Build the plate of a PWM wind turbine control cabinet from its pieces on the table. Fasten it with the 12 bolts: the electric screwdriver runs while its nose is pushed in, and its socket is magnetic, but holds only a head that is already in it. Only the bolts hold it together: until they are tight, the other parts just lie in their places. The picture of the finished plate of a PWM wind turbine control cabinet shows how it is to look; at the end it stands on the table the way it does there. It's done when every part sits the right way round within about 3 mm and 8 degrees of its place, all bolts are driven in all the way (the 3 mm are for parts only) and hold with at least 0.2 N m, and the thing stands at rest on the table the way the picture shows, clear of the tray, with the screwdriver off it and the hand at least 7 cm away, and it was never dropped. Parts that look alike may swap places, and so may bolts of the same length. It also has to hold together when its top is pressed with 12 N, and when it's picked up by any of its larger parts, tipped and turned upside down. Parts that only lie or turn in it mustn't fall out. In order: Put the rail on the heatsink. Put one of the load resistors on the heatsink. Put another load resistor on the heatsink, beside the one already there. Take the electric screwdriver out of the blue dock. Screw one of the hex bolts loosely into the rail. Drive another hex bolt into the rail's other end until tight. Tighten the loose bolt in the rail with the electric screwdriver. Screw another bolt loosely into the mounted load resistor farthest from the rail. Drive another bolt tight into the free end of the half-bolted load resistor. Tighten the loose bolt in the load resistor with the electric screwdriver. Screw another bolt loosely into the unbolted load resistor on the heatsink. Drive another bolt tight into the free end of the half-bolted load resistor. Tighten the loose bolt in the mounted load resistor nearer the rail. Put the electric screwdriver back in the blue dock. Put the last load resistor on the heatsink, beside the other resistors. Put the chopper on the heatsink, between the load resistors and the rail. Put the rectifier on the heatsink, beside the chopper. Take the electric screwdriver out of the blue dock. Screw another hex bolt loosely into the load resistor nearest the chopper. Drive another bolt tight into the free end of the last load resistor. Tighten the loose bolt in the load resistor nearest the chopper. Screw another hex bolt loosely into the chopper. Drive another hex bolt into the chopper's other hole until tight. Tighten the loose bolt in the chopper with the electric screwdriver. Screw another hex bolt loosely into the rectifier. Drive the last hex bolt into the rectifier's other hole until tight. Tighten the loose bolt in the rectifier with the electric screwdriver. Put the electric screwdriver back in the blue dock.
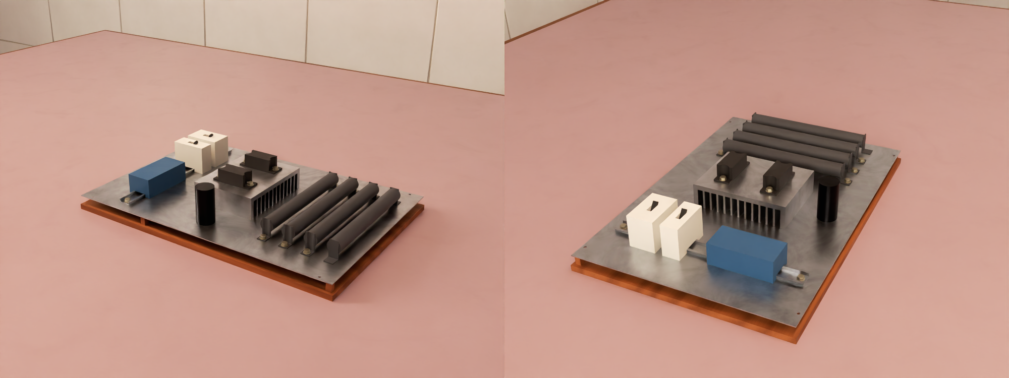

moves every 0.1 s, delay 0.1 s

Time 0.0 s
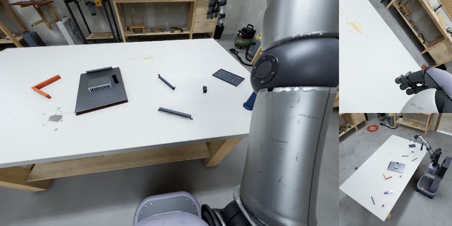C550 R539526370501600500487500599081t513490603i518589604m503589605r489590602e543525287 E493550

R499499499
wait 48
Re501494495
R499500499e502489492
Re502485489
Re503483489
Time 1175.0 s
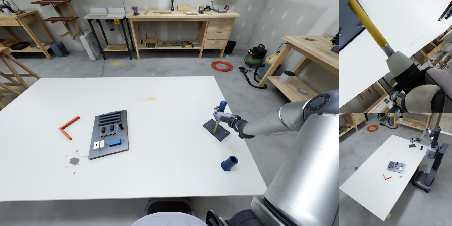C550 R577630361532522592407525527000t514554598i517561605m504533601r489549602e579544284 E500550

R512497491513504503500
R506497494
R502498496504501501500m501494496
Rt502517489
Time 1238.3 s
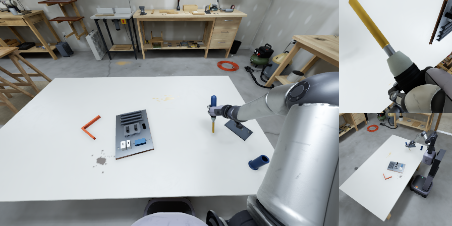C550 R568630365528546584408538509000t514554598i517561605m504532601r489549602e567538287 E500550

B499570499
B498570499
Rt502516489 B498570499
B498568500
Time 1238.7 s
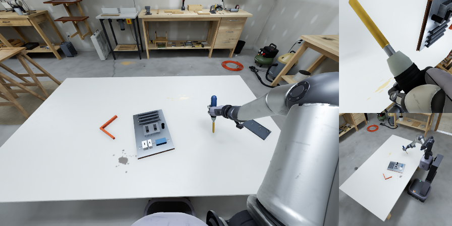C550 R568631365528546584408538509000t514554598i517561605m504532601r489549602e567538286 E500550

Rm501495498 B499566500
Rt501514491 B499562499
Rm501495497 B499557499
Rm501494496 B498552500
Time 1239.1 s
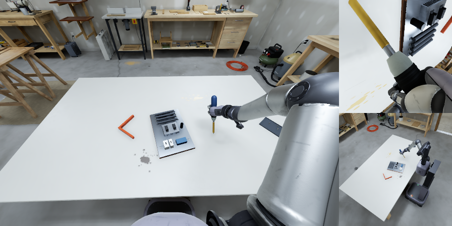C550 R568630365528546584408538510000t514556597i518561605m504533602r489549602e568538287 E500550

B499546500
B499539499
B499531499
Rm501495497 B499523500
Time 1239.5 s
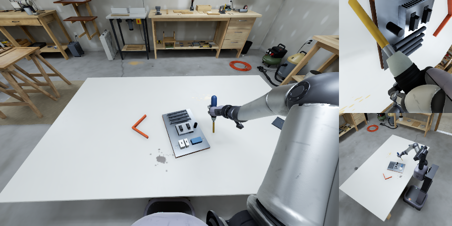C550 R569630365528546584408538510000t514555598i518561605m504532601r489549602e568538287 E500550

B500515500
B500507500
R500499499
hold
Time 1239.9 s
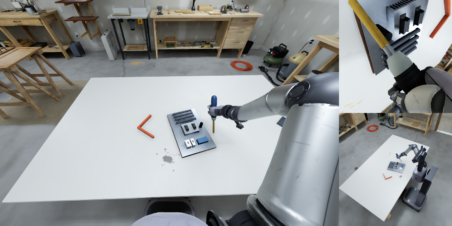C550 R568630365528546584408538510000t514555598i518561605m504532601r489549602e568538287 E500550

hold
hold
hold
hold
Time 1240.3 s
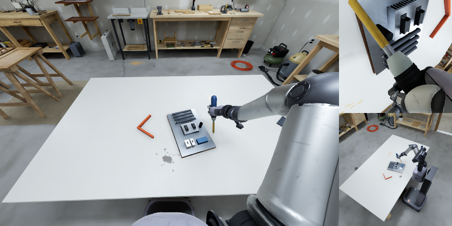C550 R568631365528546584408538510000t514555598i518561605m504532601r489549602e567538287 E500550

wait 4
Rm501495498
hold
hold
Rm501494496
R499498499t502514492
R499497499
R499493499t502515491
R498484499500499500500t502517489m501495498
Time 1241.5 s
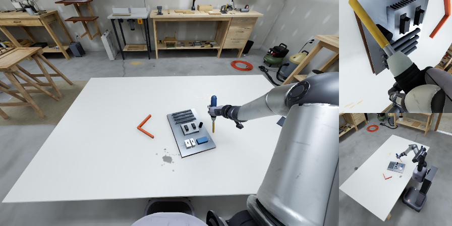C550 R568630365528546584408538510000t514553599i518561605m504532601r489549602e567538287 E500550

R496474498501497501500t502518488
R492466495502495501500t501517489m501495497
R484464491503493502500t501515491m501493496
R472471485505490502500
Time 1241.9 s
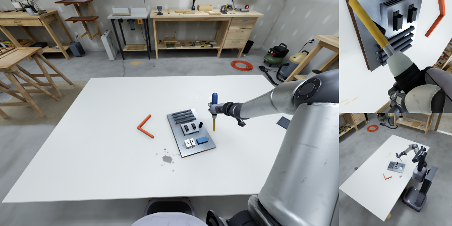C550 R567624365525546585408537508000t514555598i517561605m504533602r489549602e567534284 E500550

R460481481506487503500m501494496
R453492479506485503500t502517489m501494496
R454500480506486504500
R462506483505488503500m501495497
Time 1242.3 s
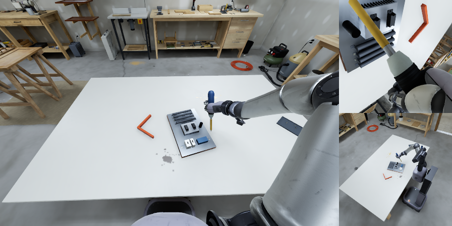C550 R556617361513541590406535498000t514553599i517561605m504532601r489549602e566529279 E500550

R474509488504492503500
R484507493502495502500
R492504496t501515491
hold
